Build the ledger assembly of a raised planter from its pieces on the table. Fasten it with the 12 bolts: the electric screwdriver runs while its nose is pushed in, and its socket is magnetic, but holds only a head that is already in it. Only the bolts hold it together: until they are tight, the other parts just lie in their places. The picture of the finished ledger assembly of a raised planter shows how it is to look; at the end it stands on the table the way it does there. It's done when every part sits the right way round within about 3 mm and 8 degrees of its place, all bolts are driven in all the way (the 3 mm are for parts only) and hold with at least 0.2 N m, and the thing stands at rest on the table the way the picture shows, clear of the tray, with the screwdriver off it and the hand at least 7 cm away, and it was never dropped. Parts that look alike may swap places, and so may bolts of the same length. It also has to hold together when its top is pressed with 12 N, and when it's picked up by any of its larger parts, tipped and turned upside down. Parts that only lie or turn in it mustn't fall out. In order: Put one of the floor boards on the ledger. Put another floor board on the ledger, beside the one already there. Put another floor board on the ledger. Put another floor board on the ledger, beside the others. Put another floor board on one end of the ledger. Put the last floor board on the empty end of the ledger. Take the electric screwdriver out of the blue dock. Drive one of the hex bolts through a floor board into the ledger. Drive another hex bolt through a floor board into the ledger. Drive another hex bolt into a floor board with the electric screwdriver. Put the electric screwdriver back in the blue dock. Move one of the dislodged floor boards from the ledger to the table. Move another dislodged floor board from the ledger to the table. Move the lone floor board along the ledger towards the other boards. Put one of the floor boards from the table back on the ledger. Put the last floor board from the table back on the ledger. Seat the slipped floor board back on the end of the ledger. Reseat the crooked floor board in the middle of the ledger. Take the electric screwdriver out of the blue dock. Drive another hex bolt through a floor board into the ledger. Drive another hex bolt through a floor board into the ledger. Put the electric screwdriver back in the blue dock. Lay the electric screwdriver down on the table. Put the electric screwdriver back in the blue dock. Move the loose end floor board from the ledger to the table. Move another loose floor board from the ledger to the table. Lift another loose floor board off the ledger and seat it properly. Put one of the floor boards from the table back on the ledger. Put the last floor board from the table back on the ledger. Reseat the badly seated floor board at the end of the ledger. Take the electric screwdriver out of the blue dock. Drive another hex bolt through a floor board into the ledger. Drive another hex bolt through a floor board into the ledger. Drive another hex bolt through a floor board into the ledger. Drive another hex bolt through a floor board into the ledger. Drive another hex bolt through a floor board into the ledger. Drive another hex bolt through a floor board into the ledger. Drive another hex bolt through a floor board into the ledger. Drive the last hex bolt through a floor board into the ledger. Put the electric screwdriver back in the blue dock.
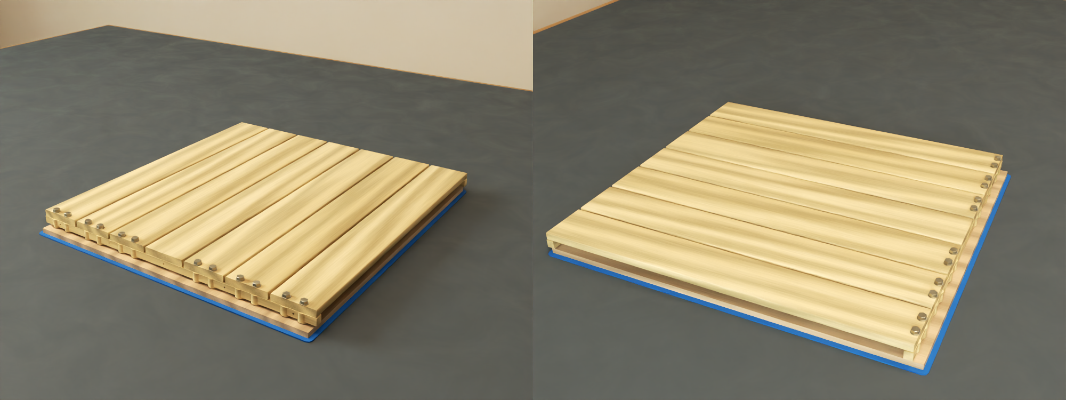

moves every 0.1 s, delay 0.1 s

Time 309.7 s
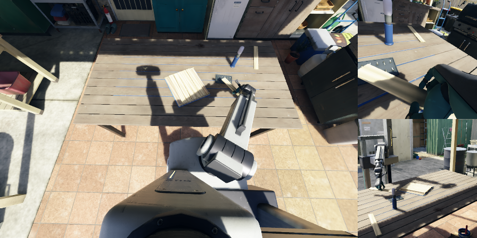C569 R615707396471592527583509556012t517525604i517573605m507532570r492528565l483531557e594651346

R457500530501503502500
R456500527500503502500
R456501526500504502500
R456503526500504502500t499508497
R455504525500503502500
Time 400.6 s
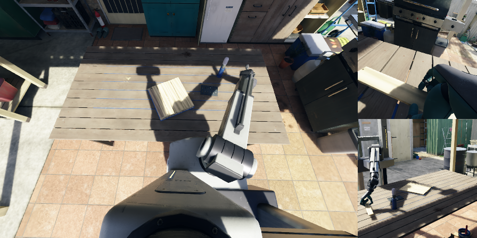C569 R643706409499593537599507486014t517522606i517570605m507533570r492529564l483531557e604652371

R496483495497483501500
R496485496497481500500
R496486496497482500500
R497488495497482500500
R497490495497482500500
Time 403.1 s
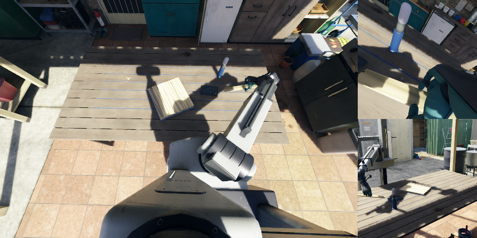C569 R627695391488599490499510599014t516522606i517569605m507533570r492529564l483531557e621638350

R493500494500482499500
R493500494499482499500
R493500493499481499500
R493500493500482499500
R492500493500482499500
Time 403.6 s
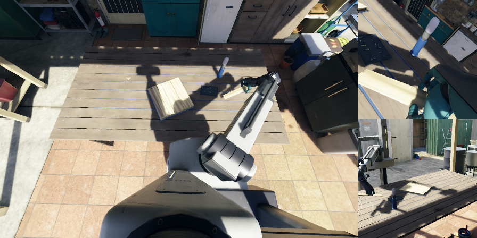C569 R624695387495599487466510593014t516522606i517569605m507533570r492529564l483531557e623638350

R492500493500481499500
R493499493500482500500
R493499493499482500500
R493499493499482499500
R494500492500481499500
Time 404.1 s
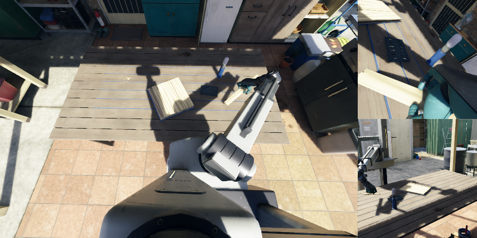C569 R620695382502599487436512576014t516522606i517569605m507533570r492529564l483531557e623637352

R493500491500481500500
R493500492500482500500
R493501492500482500500
R493502492499481500500
R492504492499481500500
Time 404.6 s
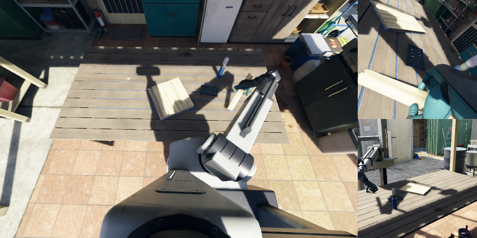C569 R617695378507599488415512552014t516522606i517569605m507533570r492529564l483531557e623638354

R491505493499482500500
R491506493498482500500
R491507492497482500500
R491509492496482501500
R492510492495482501500
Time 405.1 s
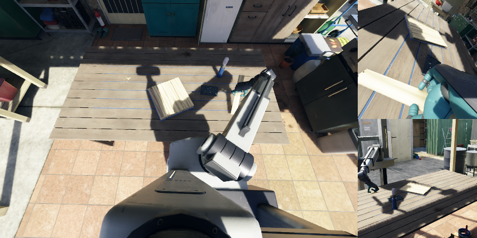C569 R611700373511599487402513516014t516522606i517569605m507533570r492529564l483531557e619641358

R492510491494482500500
R491509491493483500500
R490509491492484499500
R490510491491484499500
R490511490490484498500
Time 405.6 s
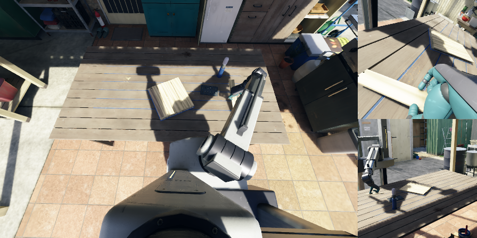C569 R607704367517596480402514485014t516522606i517569605m507533570r492529564l483531557e612647365

R490510490491484498500
R490507491491484497500
R491506492492486497500
R494503496495493498500
R498500499
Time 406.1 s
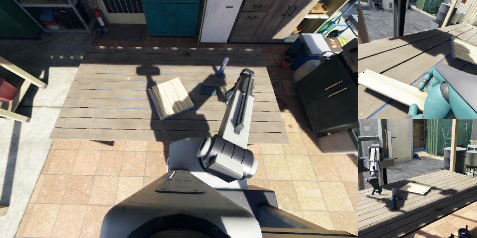C569 R603708362527592472410514460014t516522606i517569605m507533570r492529564l483531557e602652370

hold
hold
hold
B500504500
B500510500
B500516500
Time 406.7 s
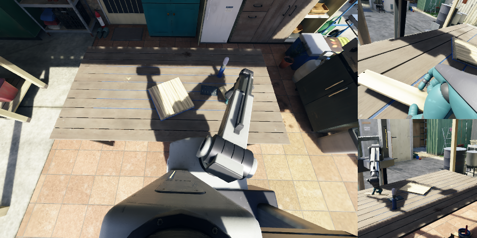C569 R601708362527592471409514460014t516522606i517569605m507533570r492529564l483531557e600652370

B500522500
B500529500
B500536500
B499541500
B499546500
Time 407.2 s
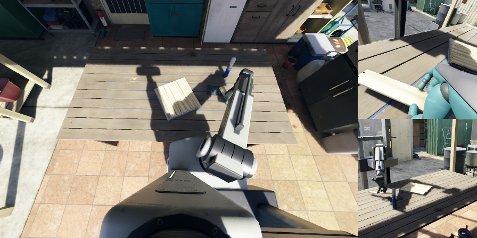C569 R601709362527592471409514460014t516522606i517569605m507533570r492529564l483531557e600653370

B499551500
B500556500
B500560500
B499562500
Ri502488494 B499566500
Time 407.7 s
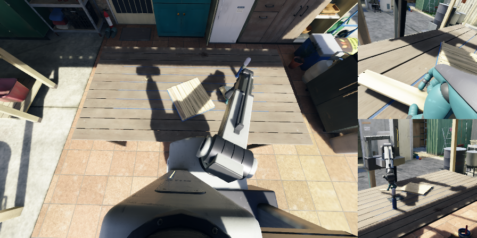C569 R599710363527592471409514460014t516522606i517569605m507533570r492529564l483531557e601654371

B499568500
B499570500
B499570500
B499570500
B500571500
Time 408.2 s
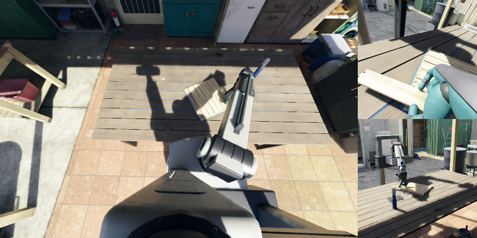C570 R589708355527592471409514460014t516522606i517569605m507533570r492529564l483531557e592652363

B500569500
B499568500
B499566500
B499562500
B499559500
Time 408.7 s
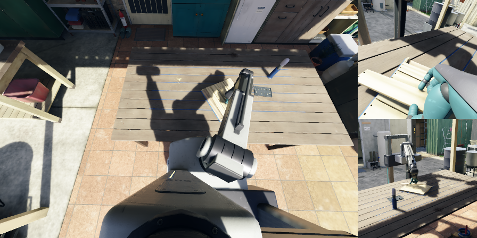C568 R593711364527592471410514460014t516522606i517569605m507533570r492529564l483531557e595655371

B500555500
B500549500
B499545500
B499540500
B500534500
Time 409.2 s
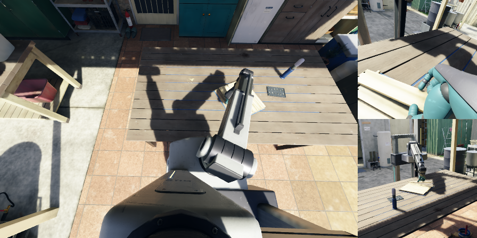C568 R604708366527592471410514460014t516522606i517569605m507533570r492529564l483531557e605652374

B500527500
B500521500
B500515500
B500508500
hold
